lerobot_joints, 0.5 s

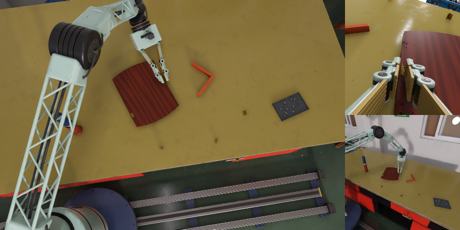R joints 25 66 66 -35 93 -32, 669 -515 42, -77 -28 -58, -34 94 0, 11. Torso joints 25. Base. Camera 107 -487 1235, 30 -4 -95, -14 -99 -1
{"j1.pos": 25.2, "j2.pos": 65.9, "j3.pos": 65.8, "j4.pos": -34.9, "j5.pos": 92.6, "j6.pos": -32.0, "grip.pos": 6, "t1.pos": 25.1, "forward.pos": 0.0, "left.pos": 0.0, "turn_left.pos": 0.0}

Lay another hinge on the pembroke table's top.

{"j1.pos": 25.4, "j2.pos": 64.3, "j3.pos": 66.0, "j4.pos": -34.5, "j5.pos": 93.4, "j6.pos": -34.0, "grip.pos": 6, "t1.pos": 25.1, "forward.pos": 0.0, "left.pos": 0.0, "turn_left.pos": 0.0}
